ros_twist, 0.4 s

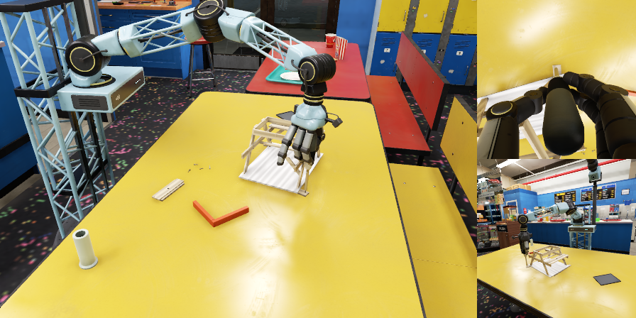R 896 -258 153, -2 -2 -100, -63 -78 2, 24, tips 0 -22 175, 30 19 177, 0 25 178, -30 95 176. Base. Camera 826 -1326 729, -12 86 -49, 99 14 -1

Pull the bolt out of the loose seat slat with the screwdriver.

twist: {linear: {x: 0.000, y: 0.000, z: 0.000}, angular: {x: 0.00, y: 0.00, z: 0.00}}
gripper: {position: 0.009}
thumb: {thumb_x: 0.000, thumb_y: 0.000, thumb_z: 0.000}
index: {index_x: 0.000, index_y: -0.003, index_z: -0.002}
middle: {middle_x: 0.000, middle_y: 0.000, middle_z: 0.000}
ring: {ring_x: 0.000, ring_y: 0.000, ring_z: 0.000}
cmd_vel: {linear: {x: 0.000, y: 0.000}, angular: {z: 0.000}}
